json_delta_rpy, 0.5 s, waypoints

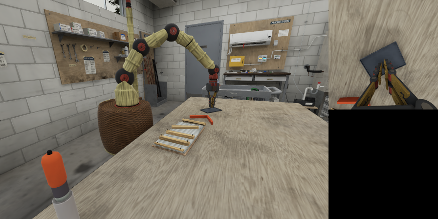R 565 394 806, 0 0 -100, 92 40 0, 6. Base. Camera 712 -817 1141, -41 86 -29, 91 42 -3

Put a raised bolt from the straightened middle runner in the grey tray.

{"arm": {"position": {"x": -0.3, "y": 2.6, "z": -3.3}, "rotation": {"roll": 0.2, "pitch": -0.2, "yaw": 0.0}, "grip": 0.04}}
